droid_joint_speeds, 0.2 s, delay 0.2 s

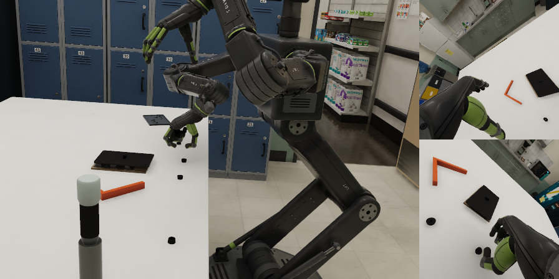R joints 69 12 -95 123 35 -113 117, 352 7 46, -1 0 -100, 97 -23 -1, 15, tips 17 26 106, 17 68 108, 6 43 74, -10 40 66, -21 39 60. L joints 91 49 -43 117 77 -116 55, 423 231 368, 0 0 -100, -100 0 0, 96, tips 15 12 123, 21 -106 124, 4 -106 125, -13 -107 122, -28 -104 102. Torso joints 348. Base. Camera 553 1269 507, -22 -92 -31, -98 21 7

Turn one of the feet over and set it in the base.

[-0.01, -0.01, 0.00, 0.01, -0.01, -0.03, 0.01, 0.84, 0.000, 0.000, 0.000, 0.000, 0.000, 0.000, 0.000, 0.000, 0.000, 0.000, 0.000, 0.000, 0.000, 0.000, 0.000, 0.00, 0.00, 0.00, 0.00, 0.00, 0.00, 0.00, 0.00, 0.000, 0.000, 0.000, 0.000, 0.000, 0.000, 0.000, 0.000, 0.000, 0.000, 0.000, 0.000, 0.000, 0.000, 0.000, 0.000, 0.000, 0.000, 0.00]
